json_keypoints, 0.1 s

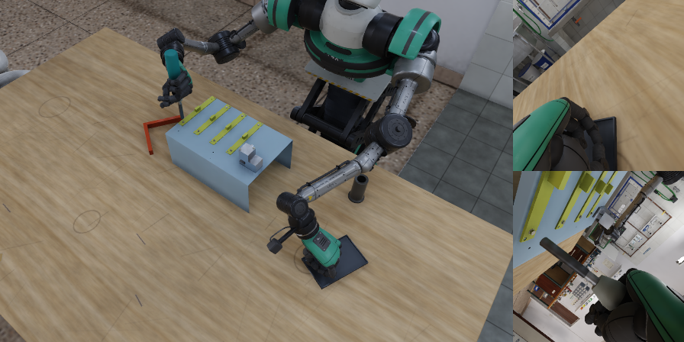R 635 -241 261, 98 16 -8, -17 98 -11, 0, tips 15 53 119, 23 43 123, 5 36 118, -9 39 72, -22 38 69. L 683 299 11, -1 0 -100, 2 -100 0, 0, tips 18 -40 106, 20 -53 108, 6 -44 67, -10 -42 60, -22 -41 54. Base. Camera 1151 454 1013, -50 -38 -78, -60 80 -1
{"right": {"points": [516.7, -261.0, 271.0, 636.4, -251.2, 262.4, 632.9, -231.6, 260.2], "thumb": [15.3, 52.8, 119.1], "index": [22.5, 42.8, 122.8], "middle": [4.6, 36.0, 117.7], "ring": [-9.5, 39.0, 71.7], "little": [-21.7, 37.5, 69.1]}, "left": {"points": [684.1, 298.5, 131.3, 683.6, 288.5, 11.3, 683.1, 308.5, 11.4], "thumb": [17.9, -39.6, 106.2], "index": [19.6, -52.5, 107.7], "middle": [6.3, -44.2, 66.9], "ring": [-9.9, -42.0, 59.8], "little": [-21.5, -40.5, 54.0]}, "base": [0.0, 0.0, 0.000]}

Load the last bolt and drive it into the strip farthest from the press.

{"right": {"points": [516.3, -260.9, 272.5, 635.9, -251.1, 263.2, 632.5, -231.5, 260.9], "thumb": [29.3, 76.6, 102.2], "index": [14.4, 22.7, 109.8], "middle": [3.9, 31.6, 114.3], "ring": [-9.6, 40.2, 65.6], "little": [-20.5, 39.2, 59.7]}, "left": {"points": [683.8, 298.6, 131.6, 683.3, 288.7, 11.6, 682.9, 308.6, 11.6], "thumb": [17.6, -41.1, 105.5], "index": [20.1, -50.4, 105.6], "middle": [6.3, -44.2, 67.1], "ring": [-9.9, -42.0, 60.0], "little": [-21.1, -40.5, 53.6]}}
